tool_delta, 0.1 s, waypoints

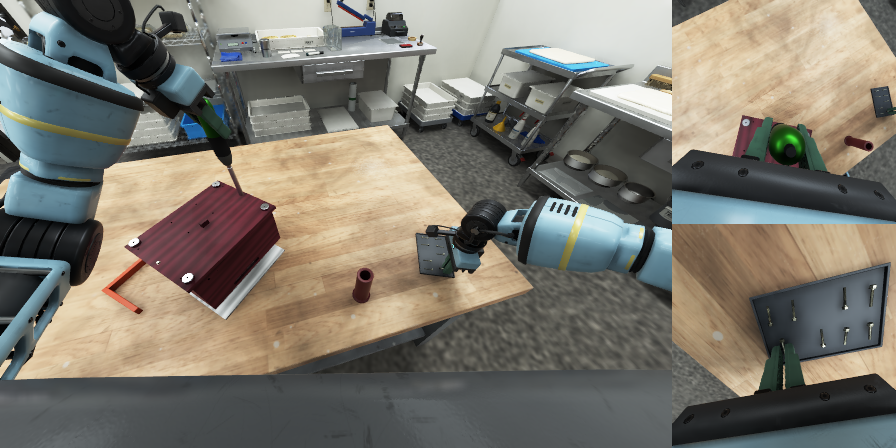R 320 574 318, 0 100 0, 14 0 99, 5. L -238 217 431, 21 90 38, 87 0 -49, 32. Base. Camera 1349, 0 76 64, 100 0 0

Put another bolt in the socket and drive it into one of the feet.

R503500499500500500502 L499500504500499499468 B500499500
